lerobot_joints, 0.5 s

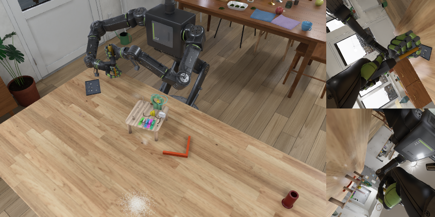R joints 67 54 -85 90 -12 64 -10, 453 -90 917, 42 90 -10, -90 43 1, 0, tips 18 40 106, 19 53 108, 6 43 69, -10 41 62, -22 40 56. L joints 66 17 -53 101 86 -50 -98, 488 -133 1055, 68 -66 -30, 71 69 9, 0, tips 64 -96 79, 21 -38 82, 5 -30 64, -11 -29 60, -28 -39 69. Torso joints 349. Base. Camera 1253 895 1890, -55 -43 -71, -60 80 -2
{"right_j1.pos": 66.6, "right_j2.pos": 53.8, "right_j3.pos": -85.0, "right_j4.pos": 90.1, "right_j5.pos": -12.3, "right_j6.pos": 64.1, "right_j7.pos": -9.7, "right_grip.pos": 0, "right_thumb_x.pos": 17.6, "right_thumb_y.pos": 40.0, "right_thumb_z.pos": 106.3, "right_index_x.pos": 19.0, "right_index_y.pos": 52.9, "right_index_z.pos": 107.6, "right_middle_x.pos": 6.0, "right_middle_y.pos": 43.4, "right_middle_z.pos": 69.1, "right_ring_x.pos": -10.1, "right_ring_y.pos": 40.5, "right_ring_z.pos": 61.6, "right_little_x.pos": -21.5, "right_little_y.pos": 39.6, "right_little_z.pos": 55.6, "left_j1.pos": 65.9, "left_j2.pos": 17.4, "left_j3.pos": -53.0, "left_j4.pos": 101.1, "left_j5.pos": 85.8, "left_j6.pos": -49.6, "left_j7.pos": -98.2, "left_grip.pos": 0, "left_thumb_x.pos": 64.4, "left_thumb_y.pos": -96.3, "left_thumb_z.pos": 78.6, "left_index_x.pos": 20.9, "left_index_y.pos": -37.9, "left_index_z.pos": 81.6, "left_middle_x.pos": 5.2, "left_middle_y.pos": -29.6, "left_middle_z.pos": 63.6, "left_ring_x.pos": -10.7, "left_ring_y.pos": -29.4, "left_ring_z.pos": 60.4, "left_little_x.pos": -27.8, "left_little_y.pos": -38.9, "left_little_z.pos": 69.1, "t1.pos": 348.9, "forward.pos": 0.0, "left.pos": 0.0, "turn_left.pos": 0.0}

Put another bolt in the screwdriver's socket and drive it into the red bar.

{"right_j1.pos": 67.5, "right_j2.pos": 51.4, "right_j3.pos": -85.2, "right_j4.pos": 86.3, "right_j5.pos": -12.9, "right_j6.pos": 69.6, "right_j7.pos": -9.4, "right_grip.pos": 0, "right_thumb_x.pos": 17.7, "right_thumb_y.pos": 41.2, "right_thumb_z.pos": 105.5, "right_index_x.pos": 19.1, "right_index_y.pos": 51.3, "right_index_z.pos": 106.8, "right_middle_x.pos": 5.8, "right_middle_y.pos": 43.4, "right_middle_z.pos": 69.2, "right_ring_x.pos": -10.2, "right_ring_y.pos": 40.6, "right_ring_z.pos": 61.8, "right_little_x.pos": -21.1, "right_little_y.pos": 39.6, "right_little_z.pos": 55.6, "left_j1.pos": 66.0, "left_j2.pos": 17.4, "left_j3.pos": -53.0, "left_j4.pos": 101.0, "left_j5.pos": 85.9, "left_j6.pos": -49.7, "left_j7.pos": -97.8, "left_grip.pos": 0, "left_thumb_x.pos": 63.5, "left_thumb_y.pos": -96.0, "left_thumb_z.pos": 79.5, "left_index_x.pos": 21.0, "left_index_y.pos": -37.3, "left_index_z.pos": 77.9, "left_middle_x.pos": 5.2, "left_middle_y.pos": -29.6, "left_middle_z.pos": 59.6, "left_ring_x.pos": -10.9, "left_ring_y.pos": -30.6, "left_ring_z.pos": 57.4, "left_little_x.pos": -27.9, "left_little_y.pos": -39.5, "left_little_z.pos": 67.5, "t1.pos": 349.0, "forward.pos": -0.1, "left.pos": 0.0, "turn_left.pos": 0.0}
